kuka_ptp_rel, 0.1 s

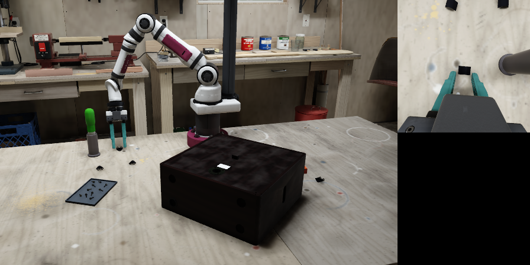R joints 109 45 110 24 44 -151, -34 -359 15, 38 0 -93, -1 -100 0, 32. Camera 1333 -389 553, -91 24 -34, 26 97 0

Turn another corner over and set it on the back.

PTP_REL {A1 0.01, A2 0.18, A3 -0.16, A4 0.01, A5 -0.02, A6 -0.02}
